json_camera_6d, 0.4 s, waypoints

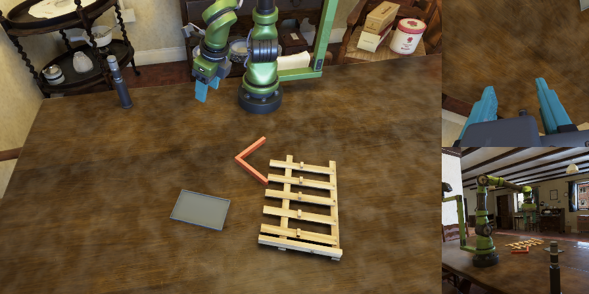R -37 -154 810, -16 53 83, -53 67 -53, 52. Camera 1508, -4 -67 -74
{"arm": {"position": [-0.037, -0.154, 0.810], "rotation": [0.835, 0.522, -0.176, -0.528, 0.667, -0.526], "gripper": 0.052}}

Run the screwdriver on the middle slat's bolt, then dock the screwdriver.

{"arm": {"position": [-0.153, -0.216, 0.869], "rotation": [0.747, 0.646, -0.157, -0.629, 0.611, -0.481], "gripper": 0.052}}
